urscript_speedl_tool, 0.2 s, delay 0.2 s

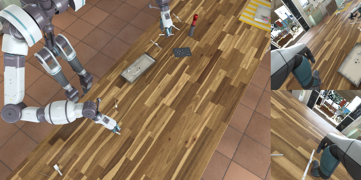R -165 1419 544, 0 100 0, 89 0 -47, 17, tips 24 32 133, 26 84 135, 9 55 93. L 217 1186 1202, 0 100 0, -42 0 91, 17, tips 24 -32 134, 25 -85 135, 8 -54 93. Base. Camera 1469, 0 86 51, 100 0 0

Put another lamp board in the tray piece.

speedl(in_tool([-0.001, 0.005, 0.047, 0.00, -0.57, 0.00]), a=5) # right
rq_move(217) # right
set_thumb([0.000, 0.000, 0.000]) # right
set_index([0.000, 0.000, 0.000]) # right
set_middle([0.000, 0.000, 0.000]) # right
speedl(in_tool([0.000, 0.000, 0.000, 0.00, 0.00, 0.00]), a=5) # left
rq_move(217) # left
set_thumb([0.000, 0.000, 0.000]) # left
set_index([0.000, 0.000, 0.000]) # left
set_middle([0.000, 0.000, 0.000]) # left
set_base([0.000, 0.000, 0.00])
